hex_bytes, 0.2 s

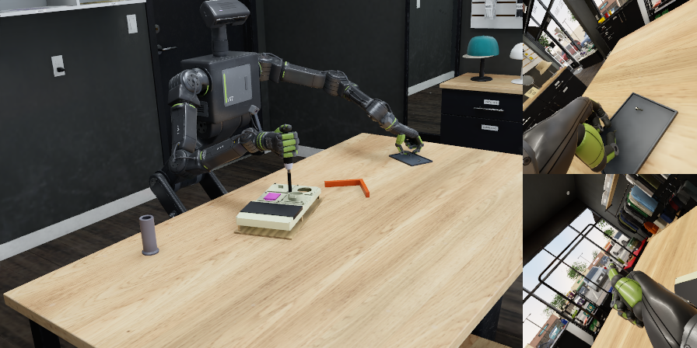R 109 488 1767, 98 -11 -17, -18 -6 -98, 0, tips 54 100 77, 22 32 65, 5 28 63, -11 27 62, -27 37 71. L 542 723 2252, 14 99 -5, -99 13 -3, 2, tips 17 -35 106, 18 -60 108, 7 -44 74, -10 -40 66, -21 -39 60. Base. Camera 731, -2 32 95, 100 6 0

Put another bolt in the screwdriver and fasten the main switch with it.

8338C37847DC89A8FBFFF80080080080080080080080080080080080080080080080480A854800800800FB2800800800800800800800800800800800800800800800800800800
